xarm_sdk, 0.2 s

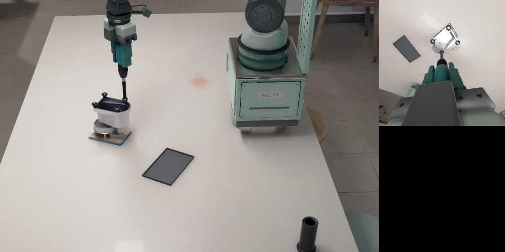R 432 63 267, 1 3 -100, 65 -76 -2, 35. Camera 282 1589 1091, -3 -82 -57, -100 4 -1
arm.set_servo_cartesian([432.5, 62.9, 266.5, -178.9, -1.3, 40.2])
arm.set_gripper_position(313)

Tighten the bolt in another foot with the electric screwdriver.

arm.set_servo_cartesian([432.8, 61.8, 267.1, -179.0, -1.1, 40.2])
arm.set_gripper_position(0)
